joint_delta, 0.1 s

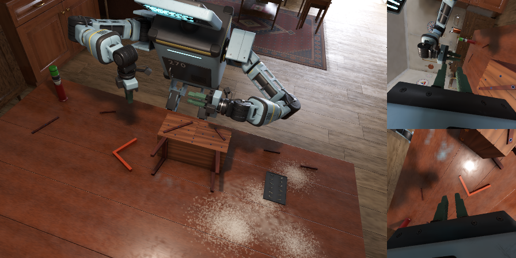R joints 138 35 -94 105 -74 93 -67, 478 -139 236, 0 -1 -100, 68 74 -1, 18. L joints 72 59 -38 120 -35 45 -155, 431 120 294, 0 -100 -1, 0 1 -100, 24. Torso joints 362. Base. Camera 1271 324 1019, -67 -14 -73, -30 95 9

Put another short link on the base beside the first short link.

R499502500503499499500500 L507501496500495500507500
